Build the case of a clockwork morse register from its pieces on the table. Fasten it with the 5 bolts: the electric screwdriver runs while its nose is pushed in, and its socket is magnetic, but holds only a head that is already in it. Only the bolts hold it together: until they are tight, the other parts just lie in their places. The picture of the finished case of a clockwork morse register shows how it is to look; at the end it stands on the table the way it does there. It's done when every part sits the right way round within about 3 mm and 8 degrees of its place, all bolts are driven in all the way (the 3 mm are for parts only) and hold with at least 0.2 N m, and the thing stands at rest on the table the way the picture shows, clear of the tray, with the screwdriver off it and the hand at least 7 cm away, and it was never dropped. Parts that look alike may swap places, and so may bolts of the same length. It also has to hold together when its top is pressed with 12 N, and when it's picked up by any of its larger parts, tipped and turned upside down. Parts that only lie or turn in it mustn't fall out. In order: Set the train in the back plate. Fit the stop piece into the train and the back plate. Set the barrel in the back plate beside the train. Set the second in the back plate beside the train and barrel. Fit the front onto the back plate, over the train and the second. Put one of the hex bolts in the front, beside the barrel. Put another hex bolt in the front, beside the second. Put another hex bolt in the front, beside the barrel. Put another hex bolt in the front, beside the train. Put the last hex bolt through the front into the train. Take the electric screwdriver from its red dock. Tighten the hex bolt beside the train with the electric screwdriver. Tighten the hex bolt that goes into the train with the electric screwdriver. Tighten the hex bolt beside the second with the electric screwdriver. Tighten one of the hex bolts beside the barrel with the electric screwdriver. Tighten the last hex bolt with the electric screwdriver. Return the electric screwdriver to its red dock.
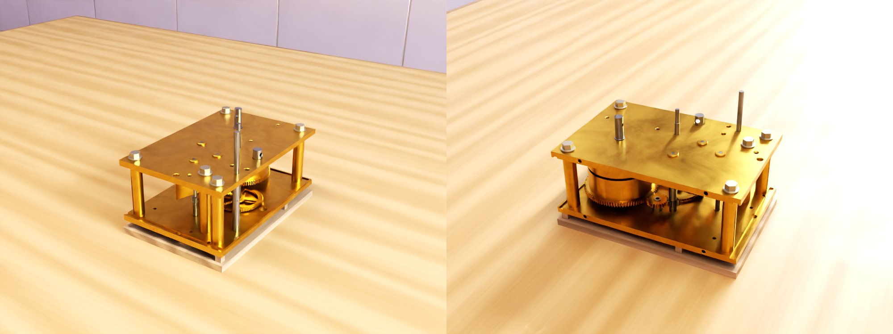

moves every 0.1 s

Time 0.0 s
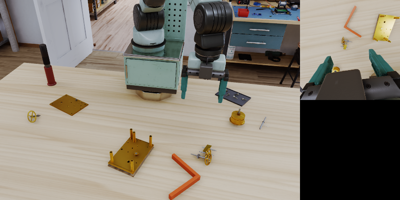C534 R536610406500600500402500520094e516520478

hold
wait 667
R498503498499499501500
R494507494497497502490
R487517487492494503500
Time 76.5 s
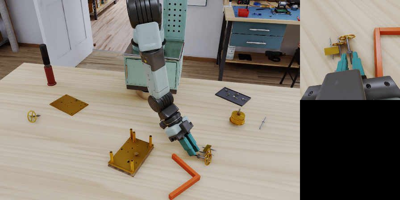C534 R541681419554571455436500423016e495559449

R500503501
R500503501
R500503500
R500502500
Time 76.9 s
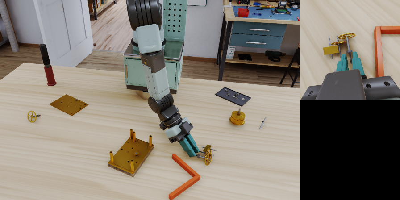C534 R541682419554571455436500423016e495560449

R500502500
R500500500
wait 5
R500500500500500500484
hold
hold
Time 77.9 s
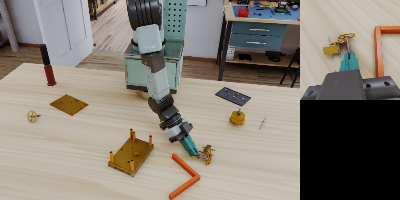C534 R541682419554571455436500423004e495560449

hold
R500499500
R500496500
R500492500
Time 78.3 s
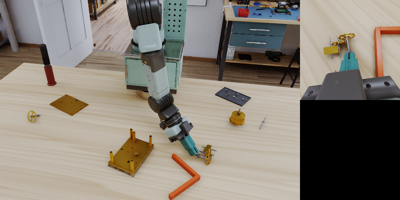C534 R541681419554571455436500423003e495559449

R500489500
R501488500
R501488500
R501490500
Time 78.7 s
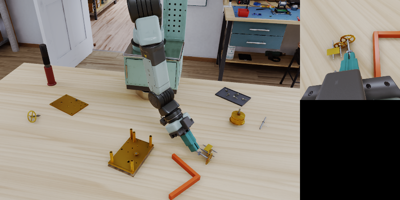C534 R541676419554571455436500423003e495555451

R500495500
R500498499
hold
hold
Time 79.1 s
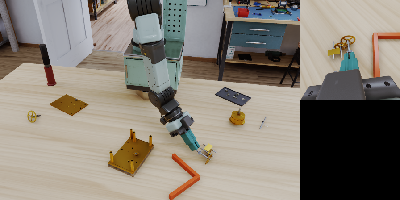C534 R541675419554571455436500423003e494553451

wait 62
R500500500500500500514
R500500500500500500512
hold
hold
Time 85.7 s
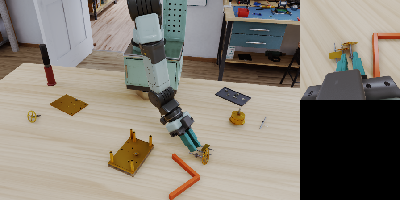C534 R541675419554571455436500423016e494553451

hold
hold
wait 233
R498497501
R497494502500501500500
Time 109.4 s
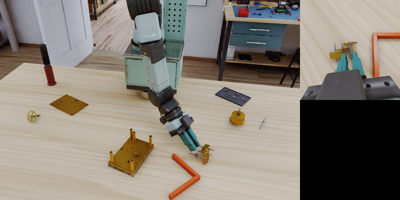C534 R541674419554571455436500424015e494553451

R495491503500502500500
R494490503500503500500
R496493502
R499497501
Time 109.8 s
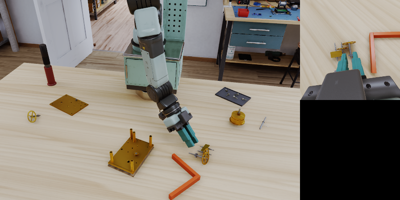C534 R539671420553571453433500426015e494549453

hold
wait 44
R500501500
R500503500
R500504500
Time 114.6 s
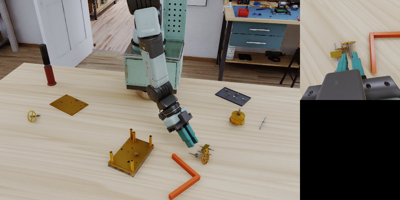C534 R539671420553571453433500426015e494549453

R500505500
R500505500
R500505500
R500505500
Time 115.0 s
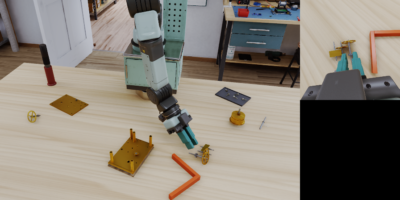C534 R539673420553571453433500426015e494552452

R500505500
R500505500
R500505500
R500505500
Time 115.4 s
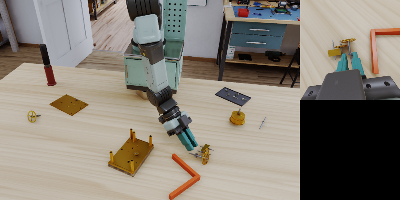C534 R539676420553571453433500425015e494554451

R501505500
R501505501
R500506501
R499506500
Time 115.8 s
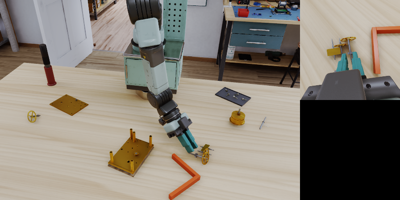C534 R539678421553571453433500426015e494556450

R499505499
R500505499
R500505499
R500504500
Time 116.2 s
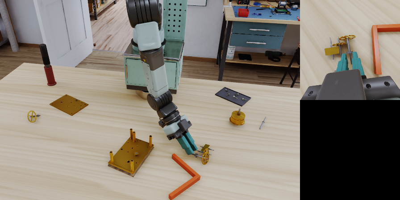C534 R539680420553571453433500426015e494558449

R500503500
R500503500
R500503500
R500502500
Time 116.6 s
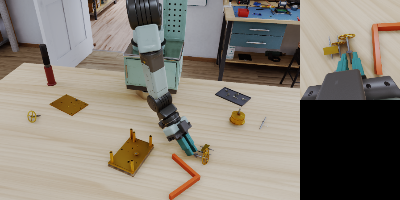C534 R539682420553571453433500426015e494560449

R500502500
R500503500
R500500500
hold
hold
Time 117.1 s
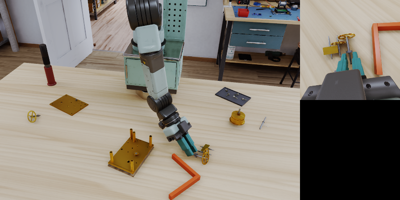C534 R539682420553571453433500426015e494560449

hold
hold
hold
R500500500500500500485
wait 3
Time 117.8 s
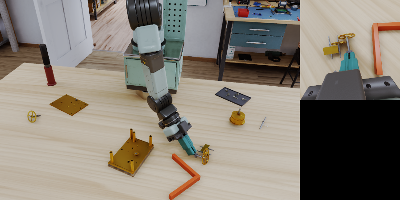C534 R539682420553571453433500426003e495560449

hold
R500498500
R500496500
R500492500
R500489500
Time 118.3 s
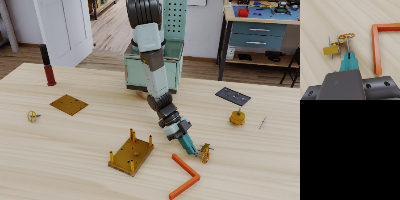C534 R539680420552571453433500426003e494558449

R500487500
R499489501
R500492501
R501496500
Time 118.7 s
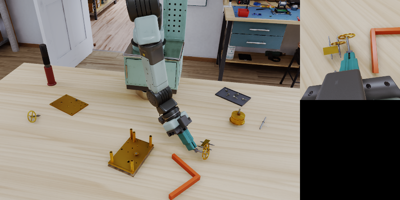C534 R539676420552571453433500426003e494554451

hold
R500499500
hold
hold
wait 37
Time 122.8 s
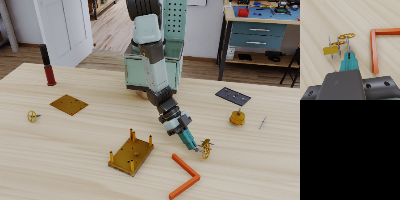C534 R539675420553571453433500426003e494553451

hold
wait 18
R499497500
R496490499502500502500
R492485499505500506500
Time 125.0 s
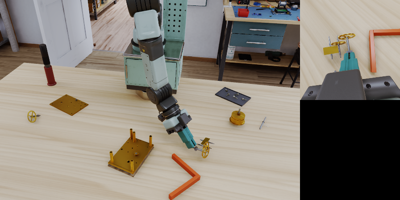C534 R537672420551573454433500426003e494551452

R485483500509500511500
R478484501513500516500
R473486501516500520500
R471489500517499521500
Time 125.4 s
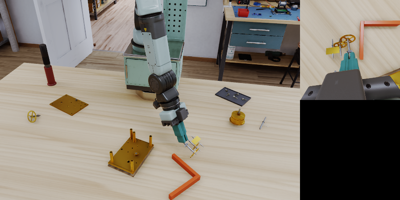C534 R528666420530591471434498425003e494537460

R469489499518499521500
R469487499518500521500
R468486500518500521500
R469486501517500521500
